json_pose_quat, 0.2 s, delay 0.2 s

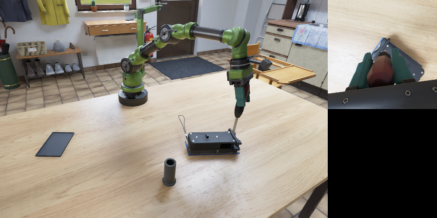R 557 -274 234, 28 -12 -95, -39 -92 0, 34. Camera 453 -982 584, -22 83 -52, 96 28 3
{"arm": {"position": [0.557, -0.274, 0.234], "rotation": [0.031, 0.968, -0.198, 0.149], "gripper": 0.034}}

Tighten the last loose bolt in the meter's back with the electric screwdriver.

{"arm": {"position": [0.537, -0.237, 0.220], "rotation": [0.030, 0.965, -0.214, 0.149], "gripper": 0.000}}
